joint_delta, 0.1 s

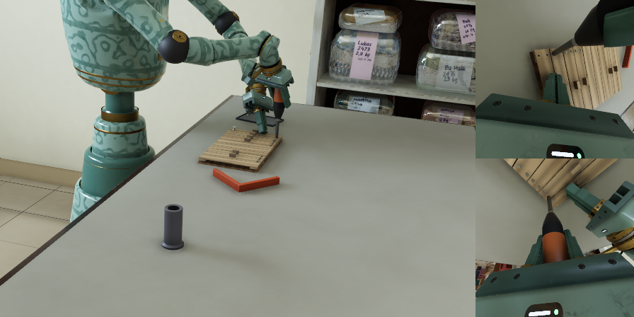R joints 55 11 -61 70 75 -78 8, 551 11 140, 23 40 -89, -87 49 0, 37. L joints 51 24 -86 76 60 -32 -135, 495 23 35, 35 -55 -76, -44 -81 38, 2. Torso joints 399. Base. Camera 902 -1881 643, -23 91 -34, 96 27 6

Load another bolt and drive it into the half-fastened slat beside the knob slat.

R499497500491500503495463 L501496497492505503494502
